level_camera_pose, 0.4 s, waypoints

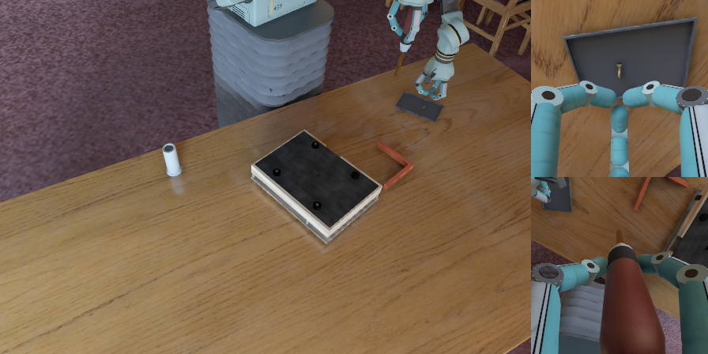R 387 629 1029, 3 100 -5, -84 0 -54, 23, tips 0 -20 144, 22 15 146, -11 5 142. L 582 946 1157, 0 100 1, -98 0 18, 8, tips 0 13 132, 11 -6 132, -10 -6 132. Base. Camera 1002, 1 77 64, 100 -1 0
R597657507503600495416500446023t500500500i500500500m500500500 L646737539500600501402500518008t500500500i500500500m500500500 B500500500

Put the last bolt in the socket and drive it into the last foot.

R597657507503600495416499446009t498521488i469477477m520491487 L646747539500600501402500518008m499500500 B500501500
